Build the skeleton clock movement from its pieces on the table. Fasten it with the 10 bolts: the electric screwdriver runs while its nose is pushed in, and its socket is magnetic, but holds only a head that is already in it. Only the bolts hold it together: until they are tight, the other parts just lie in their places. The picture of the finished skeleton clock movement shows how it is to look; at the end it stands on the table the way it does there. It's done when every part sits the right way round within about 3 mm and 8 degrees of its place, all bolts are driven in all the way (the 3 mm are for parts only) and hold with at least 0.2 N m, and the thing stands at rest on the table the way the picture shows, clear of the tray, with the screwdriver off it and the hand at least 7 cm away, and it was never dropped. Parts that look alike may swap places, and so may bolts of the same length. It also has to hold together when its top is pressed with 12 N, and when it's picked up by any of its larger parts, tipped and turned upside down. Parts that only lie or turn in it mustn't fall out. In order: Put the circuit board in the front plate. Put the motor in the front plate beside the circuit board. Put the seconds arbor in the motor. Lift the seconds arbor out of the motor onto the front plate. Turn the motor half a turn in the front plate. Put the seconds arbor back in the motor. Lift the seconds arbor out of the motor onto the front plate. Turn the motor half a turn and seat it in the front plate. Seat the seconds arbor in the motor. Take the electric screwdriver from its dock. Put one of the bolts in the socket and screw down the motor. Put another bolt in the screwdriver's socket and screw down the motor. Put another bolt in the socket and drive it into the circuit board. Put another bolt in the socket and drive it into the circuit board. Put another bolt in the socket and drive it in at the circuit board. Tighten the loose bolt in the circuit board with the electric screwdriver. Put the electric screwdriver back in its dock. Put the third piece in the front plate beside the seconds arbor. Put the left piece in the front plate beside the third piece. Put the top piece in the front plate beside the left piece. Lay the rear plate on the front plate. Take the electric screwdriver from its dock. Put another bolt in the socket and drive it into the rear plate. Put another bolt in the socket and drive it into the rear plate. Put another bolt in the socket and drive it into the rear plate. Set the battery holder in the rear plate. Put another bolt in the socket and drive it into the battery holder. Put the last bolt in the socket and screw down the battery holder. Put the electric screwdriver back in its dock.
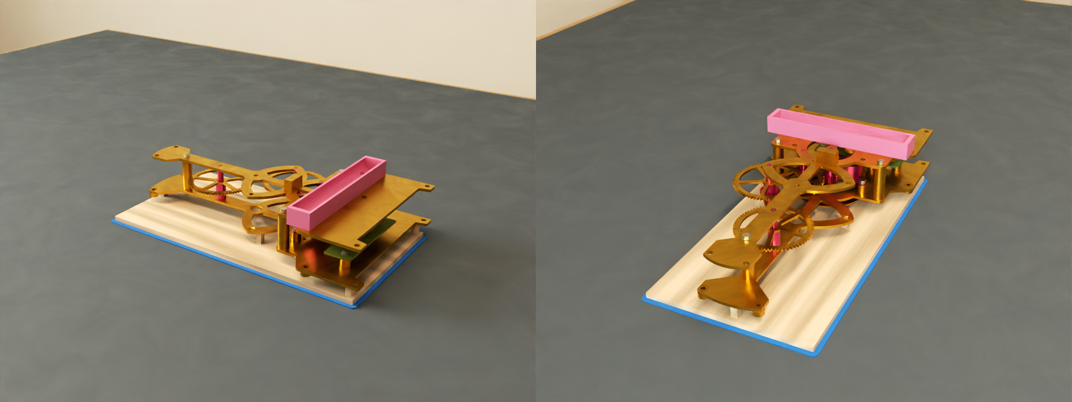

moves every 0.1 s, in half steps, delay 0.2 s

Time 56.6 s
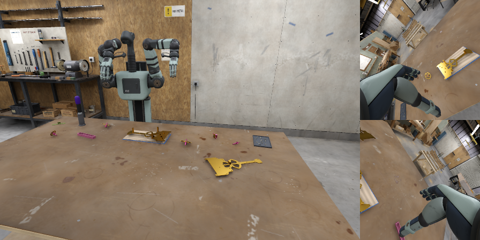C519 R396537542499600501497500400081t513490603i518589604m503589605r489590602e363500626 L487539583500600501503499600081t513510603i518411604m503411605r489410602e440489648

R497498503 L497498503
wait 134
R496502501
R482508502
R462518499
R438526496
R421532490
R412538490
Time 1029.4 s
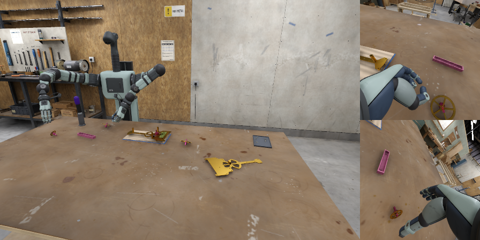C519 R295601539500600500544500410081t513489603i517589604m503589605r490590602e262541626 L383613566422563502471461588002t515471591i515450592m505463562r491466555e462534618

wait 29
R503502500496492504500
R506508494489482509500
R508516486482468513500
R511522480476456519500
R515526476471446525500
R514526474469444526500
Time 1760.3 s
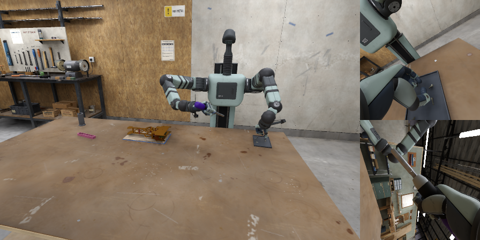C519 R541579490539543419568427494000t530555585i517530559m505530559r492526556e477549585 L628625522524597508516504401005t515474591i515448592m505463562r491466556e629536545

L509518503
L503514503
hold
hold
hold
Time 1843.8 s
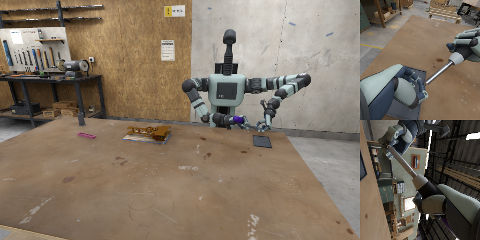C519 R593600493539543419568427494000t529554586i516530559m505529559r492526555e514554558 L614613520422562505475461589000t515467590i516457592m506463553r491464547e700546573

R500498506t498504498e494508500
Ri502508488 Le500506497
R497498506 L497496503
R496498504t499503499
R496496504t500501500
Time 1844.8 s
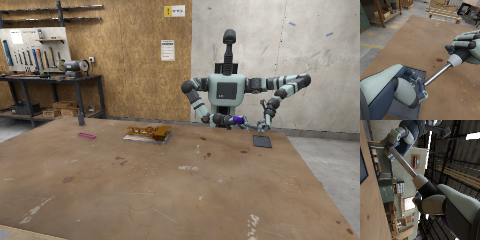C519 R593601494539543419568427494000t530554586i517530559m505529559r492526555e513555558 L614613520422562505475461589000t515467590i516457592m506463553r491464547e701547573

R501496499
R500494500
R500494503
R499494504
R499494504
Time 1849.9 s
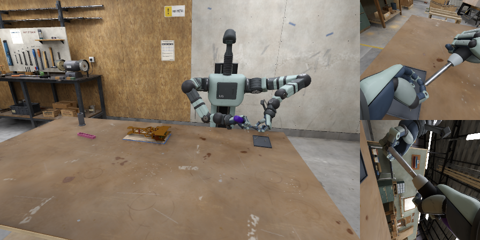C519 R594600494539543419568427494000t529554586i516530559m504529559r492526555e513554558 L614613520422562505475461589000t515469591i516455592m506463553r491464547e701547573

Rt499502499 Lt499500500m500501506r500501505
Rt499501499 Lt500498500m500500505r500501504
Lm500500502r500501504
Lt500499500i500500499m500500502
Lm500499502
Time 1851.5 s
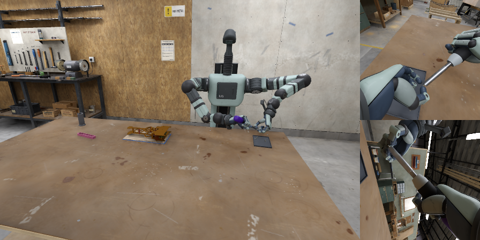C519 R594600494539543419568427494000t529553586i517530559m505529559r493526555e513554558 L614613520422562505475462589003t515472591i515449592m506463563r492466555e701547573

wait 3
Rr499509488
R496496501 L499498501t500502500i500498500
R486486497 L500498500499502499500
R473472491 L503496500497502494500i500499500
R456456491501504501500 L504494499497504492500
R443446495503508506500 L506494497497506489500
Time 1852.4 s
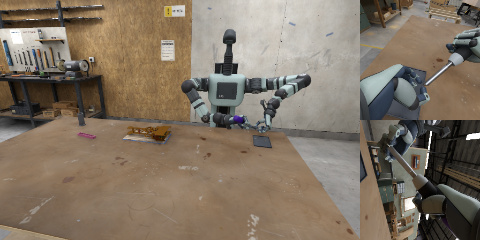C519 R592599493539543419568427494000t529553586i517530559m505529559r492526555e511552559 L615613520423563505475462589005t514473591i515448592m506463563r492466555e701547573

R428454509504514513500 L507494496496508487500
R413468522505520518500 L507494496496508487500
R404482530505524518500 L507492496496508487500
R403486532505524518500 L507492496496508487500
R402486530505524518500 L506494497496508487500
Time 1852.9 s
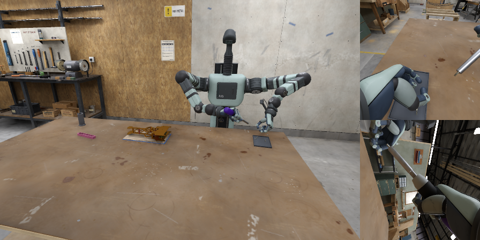C519 R573589495524549416574434483000t529553586i517530559m505529559r492526555e499536570 L617612518430571507477468592005t514473591i515448592m506463563r492466555e699544572

R403484529506524520500 L506496497496508487500
R402488527507522518500 L507496496496506487500
R399492530506522517500 L507494496496506487500
R400490532505524518500e465472566 L507492496496508487500
R407486527506524520500 L506492494496508487500
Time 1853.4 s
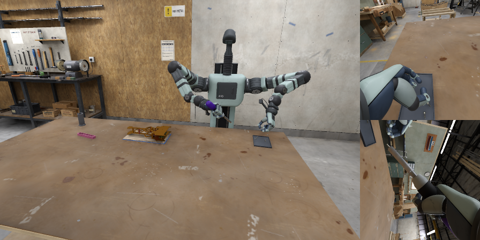C519 R546586502497554416578448464000t529553586i517530559m505529559r492526555e488524587 L619611517439579509480474595005t514473591i515448592m506463563r492466555e697540571

R407484524506524520500 L507494496496508487500
R406486526506524520500 L507494496496508487500
R406490529506524517500 L507494496496508487500
R407490530506524517500 L507494496496508487500
R407488530506524520500 L508494497496508487500
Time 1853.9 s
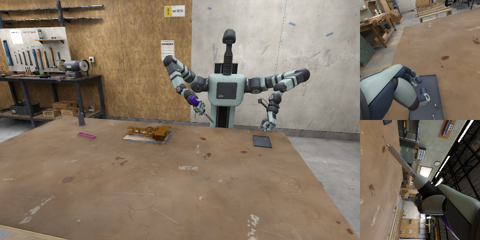C519 R519583510470555422575464445000t529553586i517530559m505529559r492526555e482517604 L621610515450586510485480597005t514473591i515448592m506463563r492466555e695537570

R406488529506524520500 L508492497496508487500
R407486530505524518500 L508492497496506487500
R406486529505524518500e506484539 L508494497496506487500
R407486524506524520500i501508489 L508494494496508487500
R407488522506524520500e527474509 L508496494496508487500
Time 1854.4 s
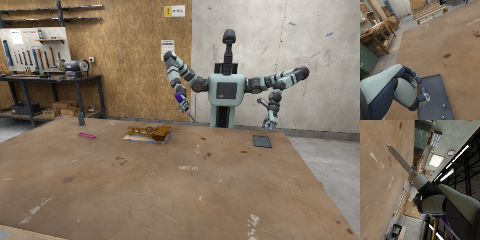C519 R491580519443550435565480427000t529553586i517530559m505529559r492526555e482511618 L624608513462592509490487599005t514473591i515448592m506463563r492466555e692534569

R406488523505524518500e539466494 L508496494496508487500
R403492526506524517500e546466481 L508496494496508487500
R404488525506524517500e556466465 L508494494496508487500
R407486524505524518500e564468448 L508494497496508487500
R409486523505524518500e562478435 L508496497497508489500
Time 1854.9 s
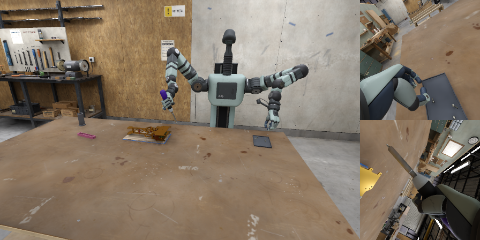C519 R466578525424543451552493415000t529553586i516530559m505529559r492526555e492503616 L626608511473596508496491600005t514473591i515448592m506463563r492466555e690531568

R407488524505524518500e555492428 L507496496496508490500
R403488523505524518500e538504437 L507496496494508489500
R403486523505522518500 L507494496496508487500
R404488525505522518500 L506494497496506487500
R404490527505524518500 L507494498496506487500
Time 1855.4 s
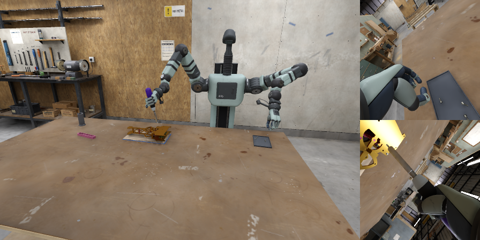C519 R440575531409530470532504405000t529553586i516530559m505529559r492526555e503502601 L628607510484599505503495600005t514473591i515448592m506463563r492466555e688529567

R404490527505524518500i502508488 L508496497496508487500
R407494527505522515500 L507496496496508487500
R431512523503518511500 L507496498497506489500
R458530515502512507500 L507496498497506492500
R483534506 L507498498497504494500
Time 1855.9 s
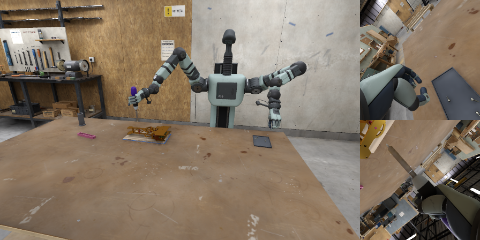C519 R414573539402516491511512401000t529553586i517530559m505529559r492526555e497509595 L630606508496600502509499600005t514473591i515448592m506463563r492466555e685527566

R499526501 L507500501499502496500
R504514501
R506502503 L503498503
hold
hold
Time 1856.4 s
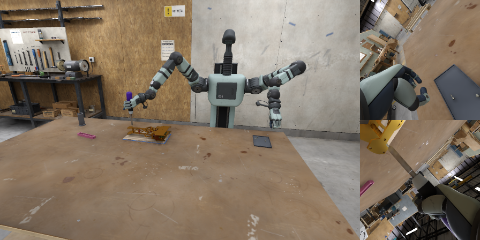C519 R410581540401513494507512401000t529553586i517530559m505529559r492526555e494513592 L631606508501600501512499599005t514473591i515448592m506463563r492466555e685526566

hold
hold
Rr500509489
hold
hold
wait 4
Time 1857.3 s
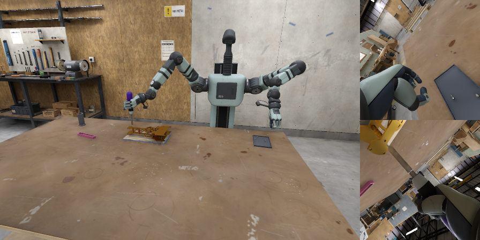C519 R410580540401513494507512401000t529553586i517530559m505529559r493526555e494513592 L631606508500600501512499599005t514473591i515448592m506463563r492466555e685526566

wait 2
R504498501
R506502500
R504504501r499509488
R503502503
R501500501
R501500501e492504503
hold
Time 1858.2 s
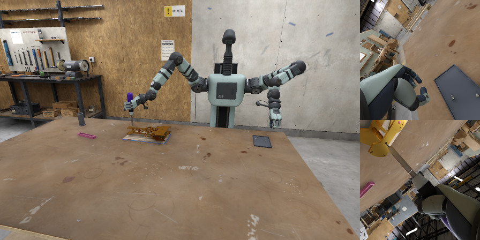C519 R411582539401513494507512401000t529553586i517530559m505529559r492526555e494514592 L631606508500600501512499599005t514473591i515448592m506463563r492466555e685526566

R503498503
R503500503
hold
R501500501
hold
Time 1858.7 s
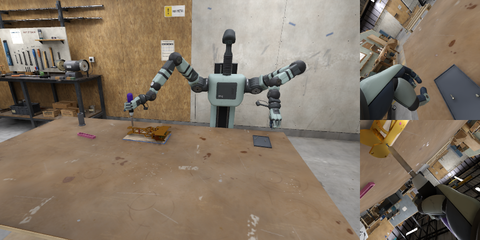C519 R411583539401513494507512401000t529553586i517530559m505529559r492526555e493514592 L631606508500600501512499599005t514473591i515448592m506463563r492466555e685526566

hold
R501498501i501508489
R501500501
R503500503
R504500501
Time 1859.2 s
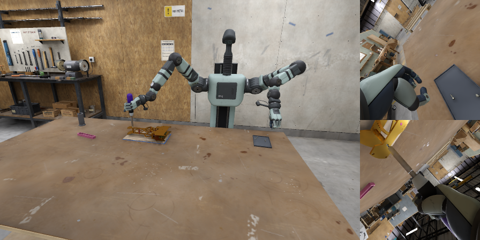C519 R411583539401513494507512401000t529553586i516530559m505529559r492526555e492514592 L631606508500600501512499599005t514473591i515448592m506463563r492466555e685526566

hold
R501498501
hold
R501500504
R501496501
R501496501
R501496501
hold
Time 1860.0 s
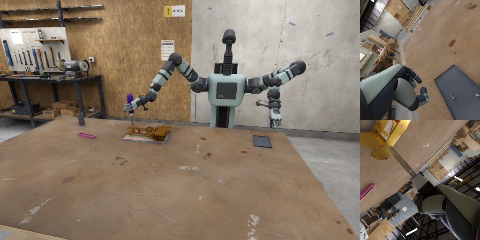C519 R411584539401514494507512401000t529553586i516530559m505529559r492526555e492515592 L631606508500600501512499599005t514473591i515448592m506463563r492466555e685526566

hold
hold
hold
R501498504
hold
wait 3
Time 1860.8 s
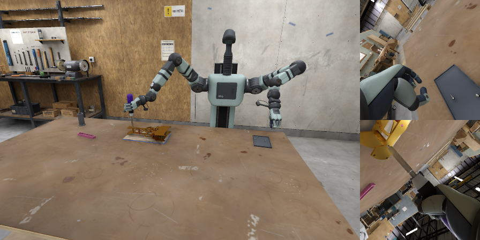C519 R411584539401514494507512401000t529553586i517530559m505529559r492526555e492515592 L631606508500600501512499599005t514473591i515448592m506463563r492466555e685526566

hold
Ri502508488
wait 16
R501494501
hold
R501494501
hold
hold
hold
R503498503
hold
hold
hold
hold
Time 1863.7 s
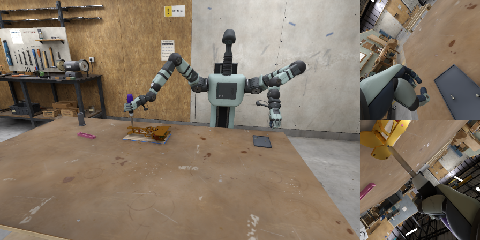C519 R411584539401514494507512401000t529553586i516530559m505529558r492526555e492515592 L631606508500600501512499599005t514473591i515448592m506463563r492466555e685526566

Ri501508488
hold
hold
hold
R501498501
hold
R503498503
R503498503
Rt500502499
R501498501
hold
hold
Rt499502499
hold
Rt498503499
Ri502508489
Rt499502499
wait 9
R501496501
R501494501
hold
R500494503
Ri501508488
R501496501
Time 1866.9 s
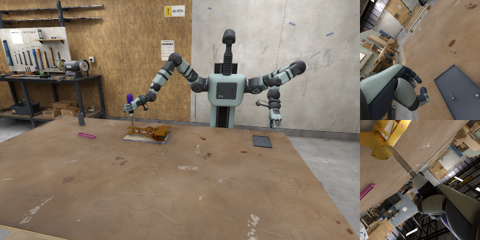C519 R411584539401513494507512401000t530553586i517530559m505529559r492526555e492515592 L631606508500600501512499599005t514473591i515448592m506463563r492466555e685526566

R501500501
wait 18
Ri502508489
hold
hold
R501498501
R501494501
hold
R501494504
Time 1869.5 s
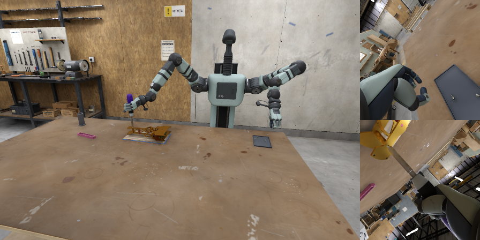C519 R411584539401514494507513401000t530553586i517530559m505529558r492526555e492515592 L631606508500600501512499599005t514473591i515448592m506463563r492466555e685526566

hold
R503496503
hold
hold
R501498501
hold
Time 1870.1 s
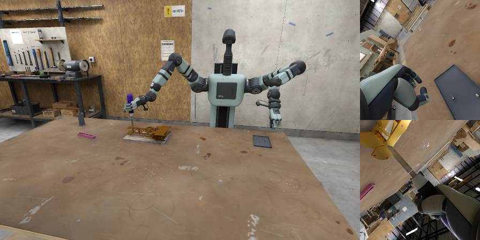C519 R411584539401513494507512401000t530553586i517530559m505529558r492526555e492515592 L631606508500600501512499599005t514473591i515448592m506463563r492466555e685526566

hold
hold
Ri501508488
hold
hold
hold
hold
R503498503
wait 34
R500500503
R500504503i502508489
R501506501
R501506501
R500508503m500508490
R500508503
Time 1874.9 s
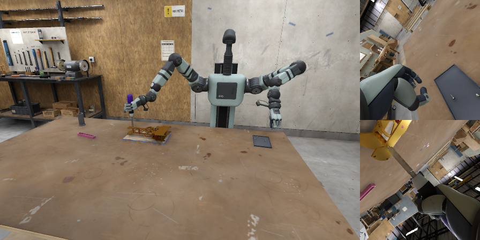C519 R411584539401514494507512401000t530553586i517530559m505529558r492526555e492515591 L631606508500600501512499599005t514473591i515448592m506463563r492466555e685526566

R501508501
hold
R501508504
R501510504
hold
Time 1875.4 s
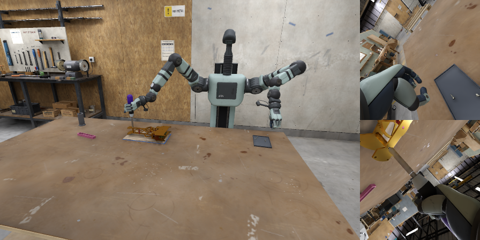C519 R411585539401514494508512401000t530553586i517530559m504529559r492526555e492516591 L631606508500600501512499599005t514473591i515448592m506463563r492466555e685526566

hold
hold
R501510501
hold
hold
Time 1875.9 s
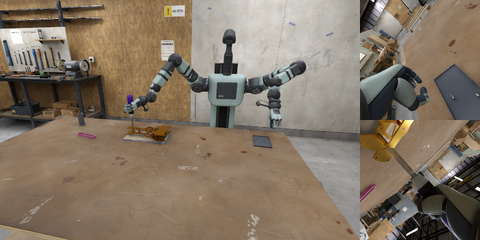C519 R411585539401514494508512401000t530553586i517530559m504529559r492526555e492516591 L632606508500600501512499599005t514473591i515448592m506463563r492466555e685526566

hold
hold
R500510503
hold
hold
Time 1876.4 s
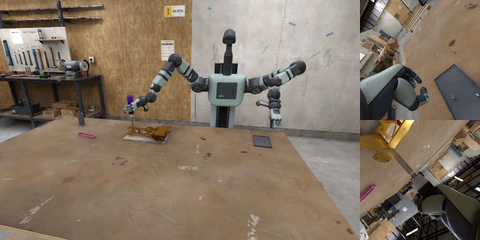C519 R411585539401514494508512401000t530553586i517530559m504529559r492526555e492516591 L632606508500600501512499599005t514473591i515448592m506463563r492466555e685526566

Rr500509489
Ri501508488
R501510504
hold
hold
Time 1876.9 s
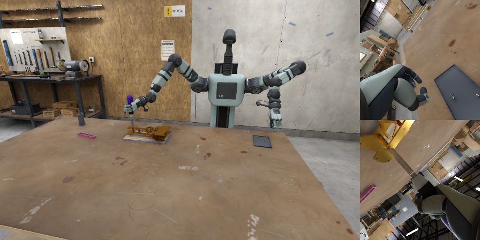C519 R411586539401514494508512401000t530553586i516530559m504529559r492526555e491516591 L632606508500600501512499599005t514473591i515448592m506463563r492466555e685526566

hold
hold
R500510503
hold
hold
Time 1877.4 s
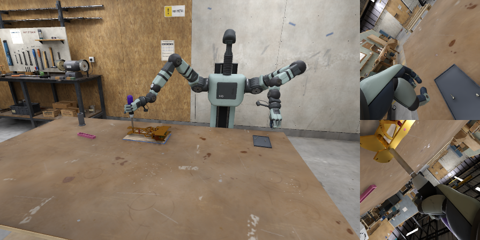C519 R411586539401514494508512401000t530553586i516530559m504529559r492526555e491516591 L632606508500600501512499599005t514473591i515448592m506463563r492466555e685526566

hold
R503510503m501508490
hold
hold
R500510503
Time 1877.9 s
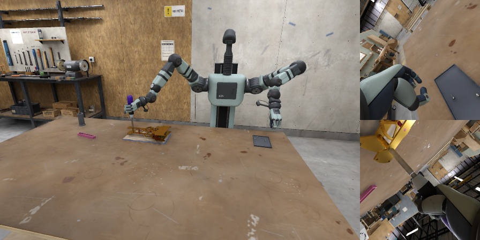C519 R411586539401514494508512401000t530553586i516530559m505529559r492526555e491516591 L632606508500600501512499599005t514473591i515448592m506463563r492466555e685526566

hold
hold
Ri502508488
hold
Rm500508489
